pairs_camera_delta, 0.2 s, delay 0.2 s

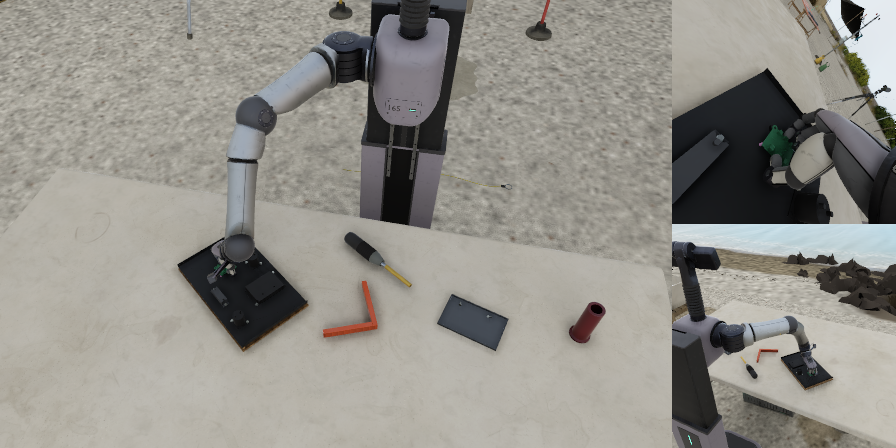R -290 116 1371, 2 65 76, -64 -58 51, 17, tips 14 19 90, 14 60 91, 5 37 58, -8 34 52. Base. Camera 1125, -1 -65 -76

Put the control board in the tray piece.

position x=-1 y=+1 z=-1 rotation rx=+0.0 ry=-0.3 rz=-0.4 grip=-2 thumb thumb_x=+0 thumb_y=+1 thumb_z=-1 index index_x=+0 index_y=-2 index_z=+0 middle middle_x=+0 middle_y=+0 middle_z=-1 ring ring_x=+0 ring_y=+0 ring_z=+0
